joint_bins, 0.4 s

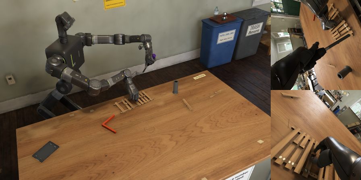R joints 68 5 -83 70 29 -96 106, 559 -26 790, -1 0 -100, 74 -67 -1, 12, tips 15 28 124, 15 65 125, 7 44 69, -10 41 62, -22 39 56. L joints 85 26 -62 59 -88 65 82, 695 130 1035, 71 -4 -70, 26 94 21, 0, tips 64 -96 79, 21 -30 75, 5 -27 63, -11 -25 60, -29 -46 75. Torso joints 277. Base. Camera 1017 -1468 2001, -24 77 -59, 96 27 -5

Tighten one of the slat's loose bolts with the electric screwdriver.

128 128 128 129 128 127 128 28 129 134 127 129 125 128 128 127 131 128 127 130 129 128 129 128 128 128 128 128 128 128 0 128 128 128 128 128 128 128 128 128 128 128 128 128 128 128 128 128 128 128
